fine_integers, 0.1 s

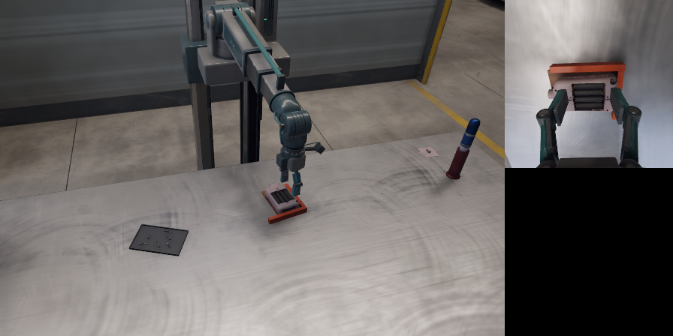R 682 43 75, 0 0 -100, 98 18 0, 62. Base. Camera 1572 -325 888, -76 21 -62, 26 97 1
68214,4339,7478,-20103,-24077,24,6178,0,0,0

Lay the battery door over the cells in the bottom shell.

68011,5532,9378,-19787,-24338,25,5874,0,1,1
